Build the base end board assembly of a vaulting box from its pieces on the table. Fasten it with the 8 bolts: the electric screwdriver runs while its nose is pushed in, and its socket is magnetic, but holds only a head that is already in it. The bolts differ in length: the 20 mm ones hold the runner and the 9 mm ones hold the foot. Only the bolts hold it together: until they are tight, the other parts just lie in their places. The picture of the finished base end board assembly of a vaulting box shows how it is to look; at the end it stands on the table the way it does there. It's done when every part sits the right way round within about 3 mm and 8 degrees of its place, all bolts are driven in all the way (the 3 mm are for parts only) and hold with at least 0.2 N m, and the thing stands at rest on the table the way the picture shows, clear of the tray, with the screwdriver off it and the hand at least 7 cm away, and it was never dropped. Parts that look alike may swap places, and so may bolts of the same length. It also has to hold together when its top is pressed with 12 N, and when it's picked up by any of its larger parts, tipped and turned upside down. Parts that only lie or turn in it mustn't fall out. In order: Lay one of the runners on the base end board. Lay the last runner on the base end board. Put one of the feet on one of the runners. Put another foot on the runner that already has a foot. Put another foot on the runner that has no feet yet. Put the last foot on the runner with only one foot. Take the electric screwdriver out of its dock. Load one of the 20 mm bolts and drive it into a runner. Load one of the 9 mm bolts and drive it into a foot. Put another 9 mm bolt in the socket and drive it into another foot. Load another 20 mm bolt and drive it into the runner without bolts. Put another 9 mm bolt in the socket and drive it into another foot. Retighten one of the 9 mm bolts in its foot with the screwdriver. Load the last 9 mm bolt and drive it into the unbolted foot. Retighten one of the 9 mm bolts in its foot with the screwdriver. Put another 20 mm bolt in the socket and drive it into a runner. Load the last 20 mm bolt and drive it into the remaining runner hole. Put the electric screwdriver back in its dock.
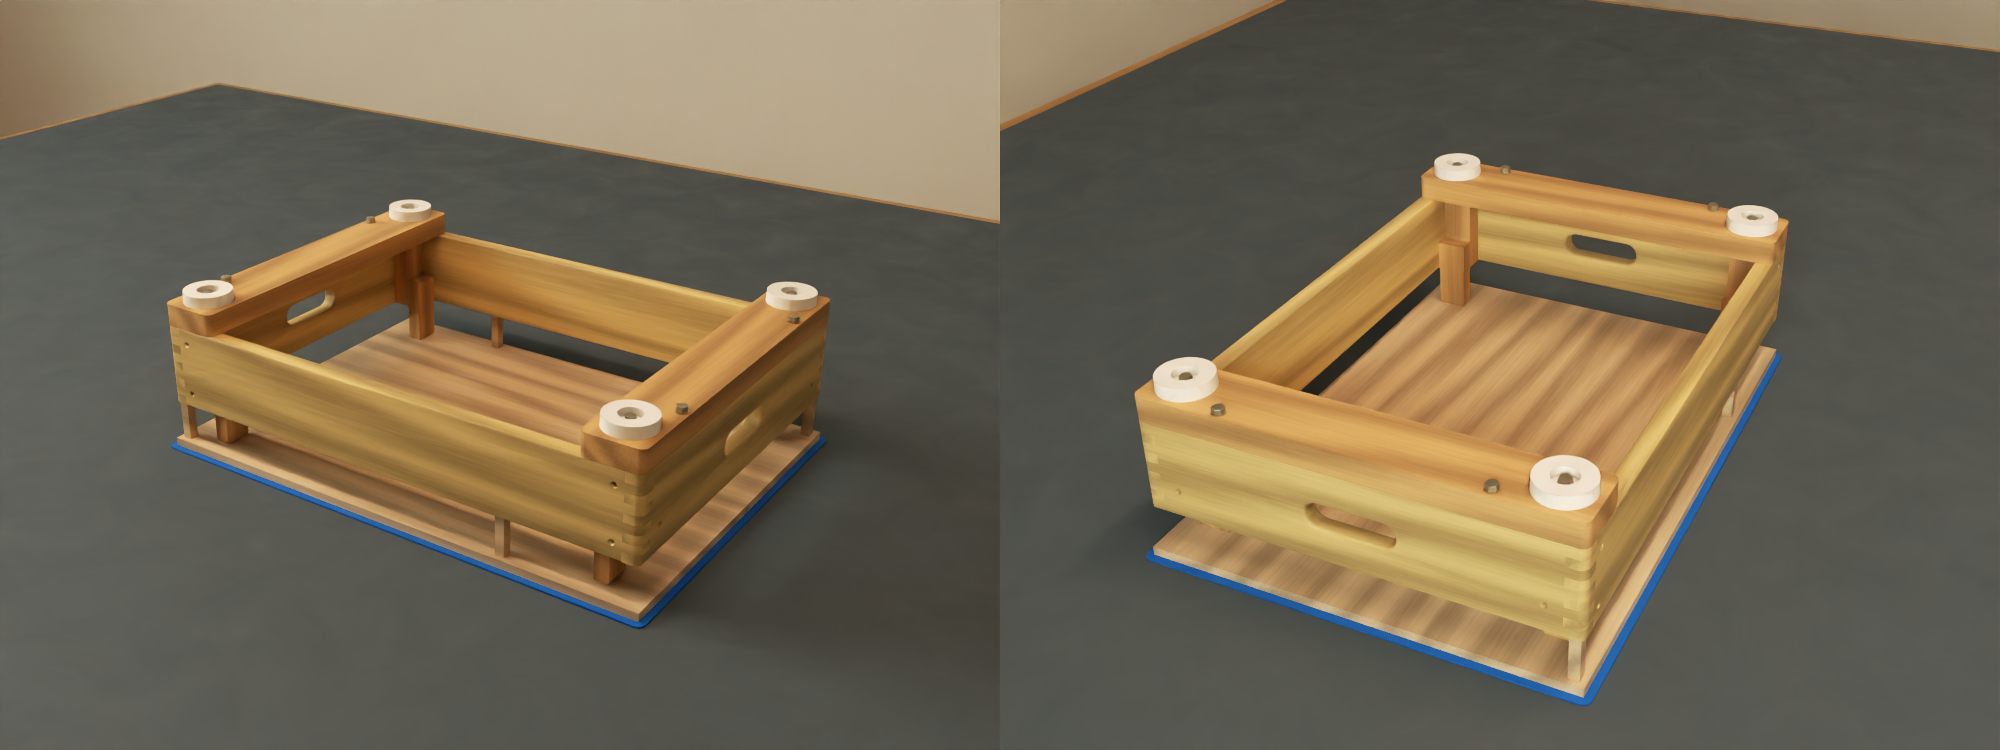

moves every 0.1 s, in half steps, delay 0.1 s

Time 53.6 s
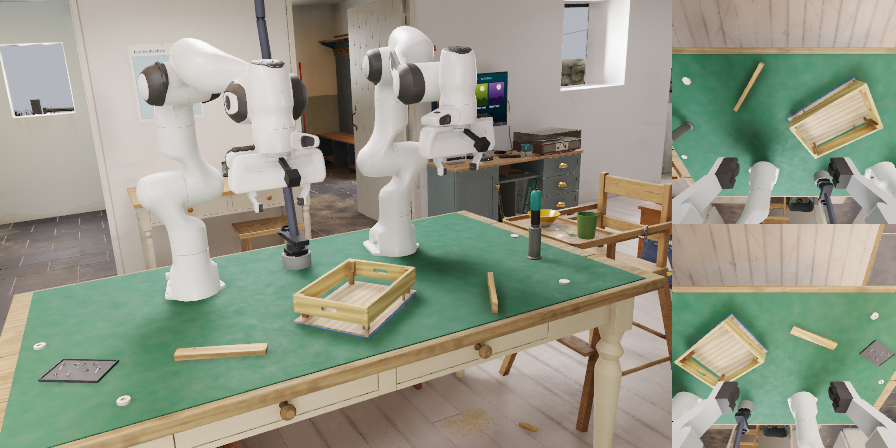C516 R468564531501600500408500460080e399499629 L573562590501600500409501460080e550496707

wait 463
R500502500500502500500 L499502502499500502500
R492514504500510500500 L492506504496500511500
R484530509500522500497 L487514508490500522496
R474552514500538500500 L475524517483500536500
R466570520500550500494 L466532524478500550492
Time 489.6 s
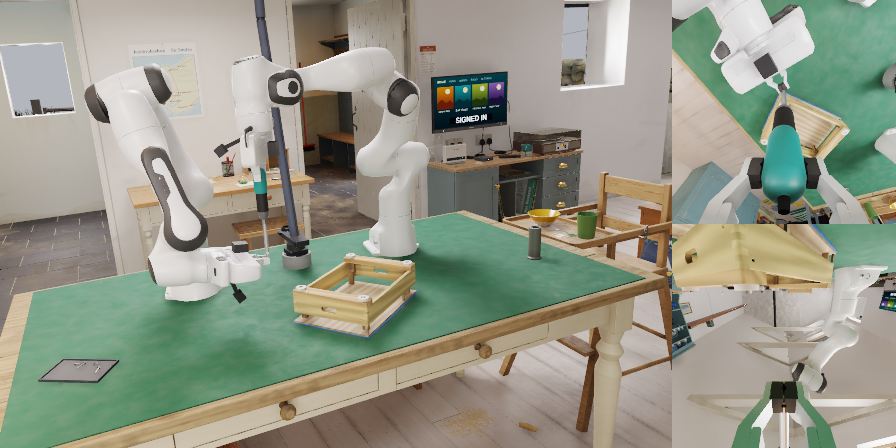C516 R449614595591510539460500592002e367503619 L449560596500600500509500600035e538512675

L500502500500528500500
L500500500499534502500
L500500500500534500500
L501500498500534500500
L501500498500534500500
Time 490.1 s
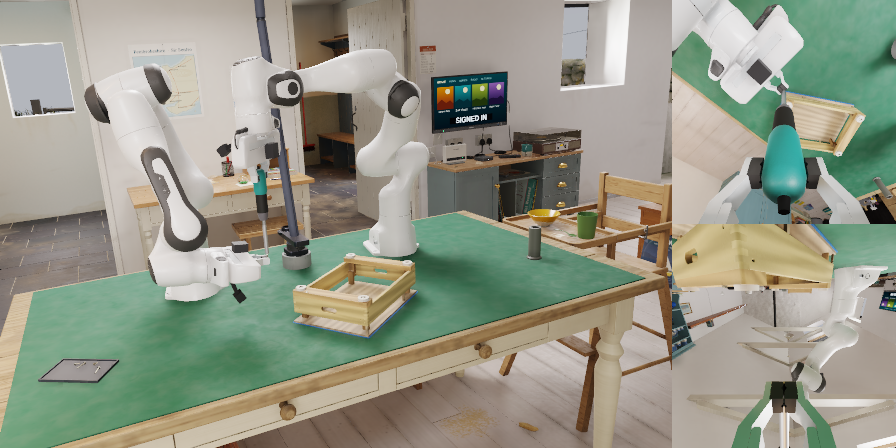C516 R449614595591510539460500592002e367503619 L449561596500600500538500592035e539513674

L500498500500536500500
L500498500500532500500
L500498500500518500500
hold
hold
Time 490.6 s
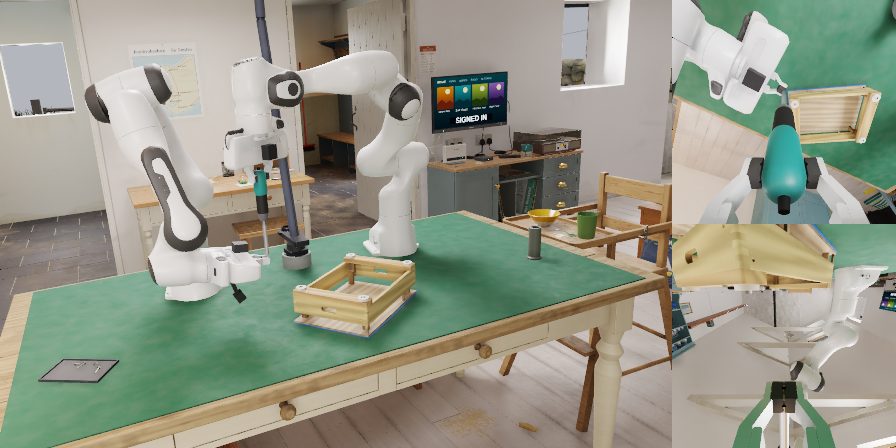C516 R449614595591510539461500592001e367503619 L449561596500600500557500582035e540514673

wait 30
R500500500500500500516
hold
hold
hold
hold
R489498494 L506494506
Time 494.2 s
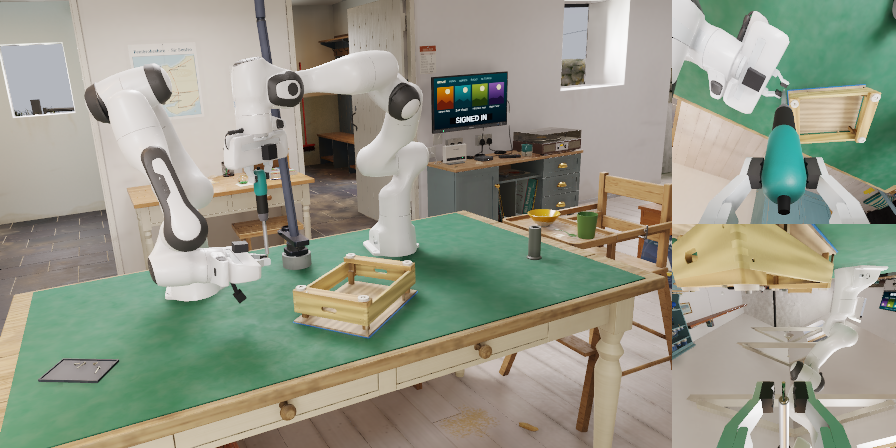C516 R449614595591510539461500592016e367503619 L449561596500600500557500582035e540514673

R473496486 L514490514
R447496475492500499500 L534492529e537472532
R425498465480498497500 L556500547
R418504461459494496500e486494521 L574510562
R425514465437488497500 L579518570e564454584
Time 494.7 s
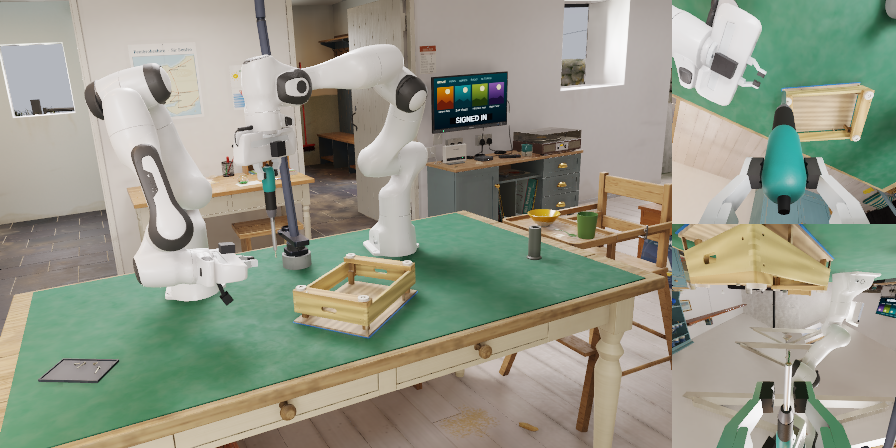C516 R436613590591513539460510591016e364502623 L458560603499600499557501582035e550505685

R435518469425484497500 L584520570e576472567
R443518469423482496503 L582518567
R445518470425478497500 L580516568
R444518474426474499496 L579514570
R444518474426470499500 L578512572
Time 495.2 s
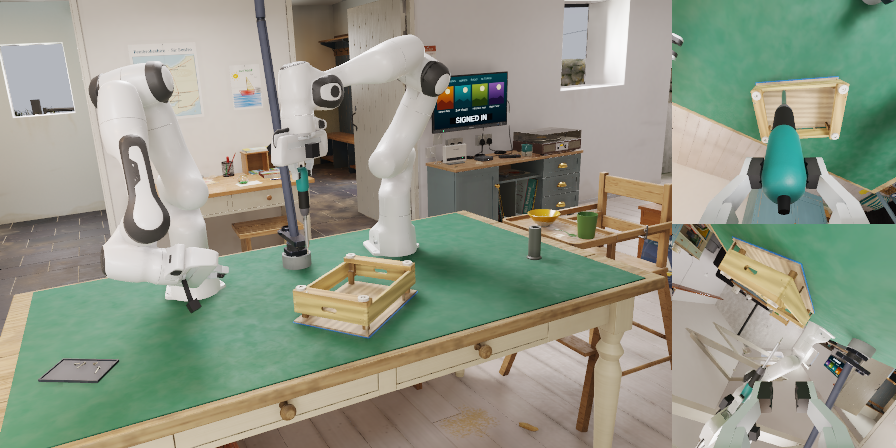C516 R420618582586535537449564558019e368499628 L478566621500600499557501582035e573503699

R445518474428468500495 L578512574
R447520475430464501500 L580512573
R445520474432462501500 L581512571
R444520472434458502500 L580512567e583548559
R446518468435456505500 L577512563
